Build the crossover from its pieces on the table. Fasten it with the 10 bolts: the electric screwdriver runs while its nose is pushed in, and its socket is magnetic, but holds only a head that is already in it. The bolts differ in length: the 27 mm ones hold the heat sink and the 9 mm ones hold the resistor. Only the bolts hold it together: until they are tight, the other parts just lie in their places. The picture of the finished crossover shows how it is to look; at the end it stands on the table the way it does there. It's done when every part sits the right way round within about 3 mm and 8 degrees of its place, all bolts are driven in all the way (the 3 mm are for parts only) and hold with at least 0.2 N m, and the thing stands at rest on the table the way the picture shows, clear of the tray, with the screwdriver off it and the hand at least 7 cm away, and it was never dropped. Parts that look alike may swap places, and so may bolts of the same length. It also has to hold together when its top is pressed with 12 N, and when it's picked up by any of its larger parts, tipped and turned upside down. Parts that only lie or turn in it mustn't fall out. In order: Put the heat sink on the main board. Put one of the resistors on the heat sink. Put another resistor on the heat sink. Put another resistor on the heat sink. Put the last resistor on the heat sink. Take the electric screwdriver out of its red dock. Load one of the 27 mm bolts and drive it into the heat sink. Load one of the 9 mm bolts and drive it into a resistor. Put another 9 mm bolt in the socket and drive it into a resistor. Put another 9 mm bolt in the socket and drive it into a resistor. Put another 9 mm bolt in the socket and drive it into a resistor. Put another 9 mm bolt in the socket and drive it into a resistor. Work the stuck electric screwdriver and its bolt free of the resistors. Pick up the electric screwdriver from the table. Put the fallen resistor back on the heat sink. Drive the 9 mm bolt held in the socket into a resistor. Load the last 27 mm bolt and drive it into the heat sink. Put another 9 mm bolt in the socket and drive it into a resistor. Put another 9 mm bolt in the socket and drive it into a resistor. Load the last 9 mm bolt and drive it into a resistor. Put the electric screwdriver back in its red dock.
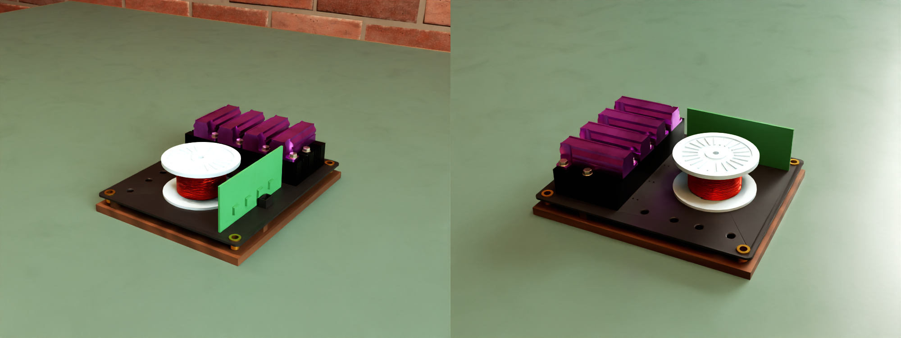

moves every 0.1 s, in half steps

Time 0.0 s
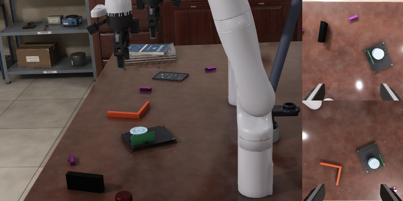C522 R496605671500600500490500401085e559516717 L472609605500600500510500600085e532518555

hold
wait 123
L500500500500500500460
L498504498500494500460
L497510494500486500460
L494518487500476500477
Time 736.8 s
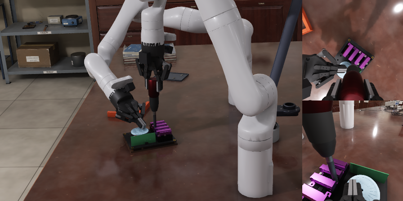C522 R481676644553548430420499440000e479596752 L492642644496600501579504438038e524524580

hold
hold
hold
hold
hold
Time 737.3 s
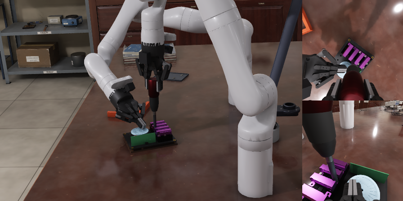C522 R481676644553548430420499440000e479596752 L492642644496600501579504438038e524524581

hold
hold
hold
hold
hold
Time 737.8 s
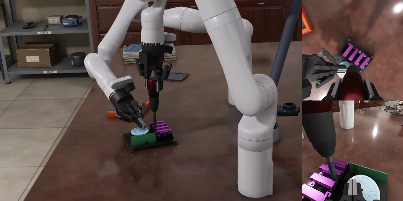C522 R481676644553548430420499440000e479596752 L492642644496600501579504438038e524524580

hold
hold
hold
hold
R500536502
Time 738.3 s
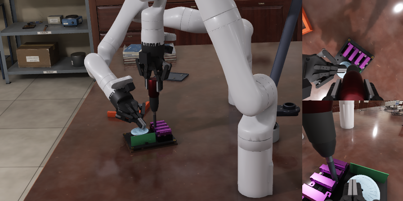C522 R481676643553548430420499440000e479596752 L492642644496600501579504438038e524524581

hold
hold
hold
hold
hold
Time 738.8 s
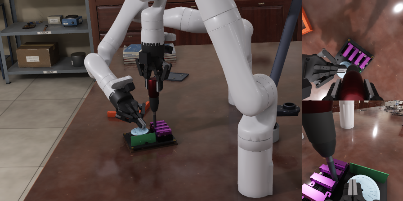C522 R481676643553548430420499440000e479596752 L492642644496600501579504438038e524524580

hold
hold
hold
hold
hold
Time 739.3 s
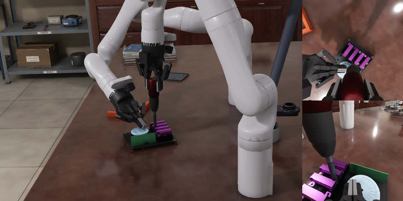C522 R481676643553548430420499440000e479596752 L492642644496600501579504438038e524524581

hold
hold
hold
hold
hold
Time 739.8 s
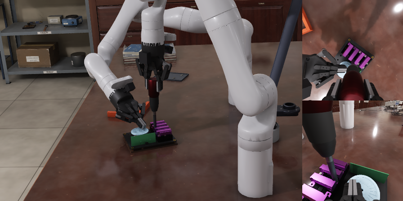C522 R481676643553548430420499440000e479596752 L492642644496600500579504438038e524524581

hold
hold
hold
hold
hold
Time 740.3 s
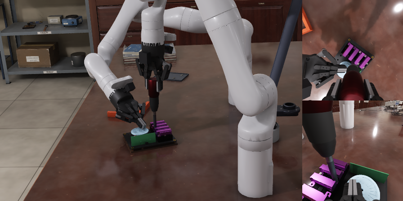C522 R481676643553548430420499440000e479596752 L492642644496600500579504438038e524524581

hold
hold
hold
hold
hold
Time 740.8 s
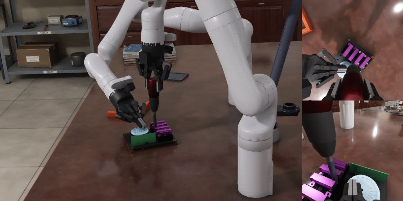C522 R481676643553548430420499440000e479596752 L492642644496600501579504438038e524524580

hold
hold
hold
hold
hold
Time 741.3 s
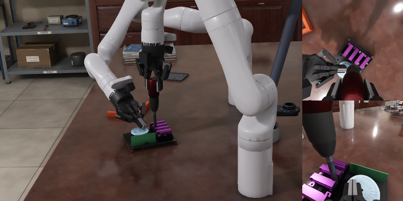C522 R481676643553548430420499440000e479596752 L492642644496600501579504438038e524524581

hold
hold
hold
hold
hold
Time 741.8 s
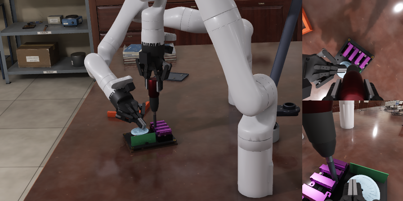C522 R481676643553548430420499440000e479596752 L492642644496600500579504438038e524524581

hold
hold
hold
hold
hold
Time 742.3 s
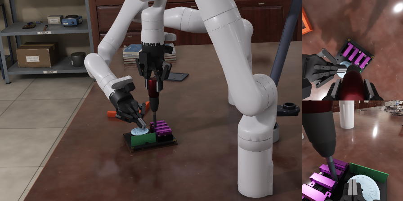C522 R481676643553548430420499440000e479596752 L492642644496600500579504438038e524524581

hold
hold
hold
hold
hold
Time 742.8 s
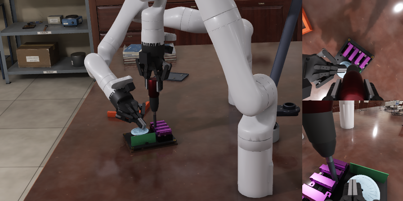C522 R481676643553548430420499440000e479596752 L492642644496600500579504438038e524524581

hold
hold
hold
hold
hold
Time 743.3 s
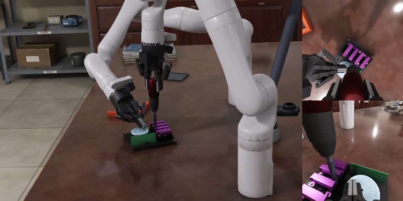C522 R481676643553548430420499440000e479596752 L492642644496600500579504438038e524524581

hold
hold
hold
hold
hold
